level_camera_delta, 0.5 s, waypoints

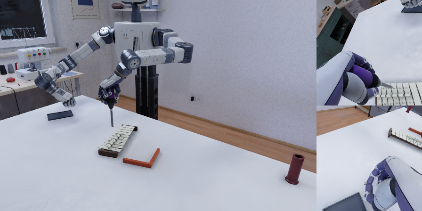R -537 548 1302, 10 95 30, 95 0 -32, 0, tips 17 39 106, 19 51 108, 7 45 62, -10 43 56, -22 42 51. L -222 385 992, 1 100 -1, 100 -1 9, 27, tips 15 -23 124, 24 -65 125, 6 -65 125, -10 -44 56, -22 -42 51. Base. Camera 617, 0 38 93, 100 -1 0

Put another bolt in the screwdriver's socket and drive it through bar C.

R526484486506541496500t503518488i504483486m500500500r500500501l500500500 L483480535501499500485t503464486i498514495m500513495r500500500l500500501 B500500500
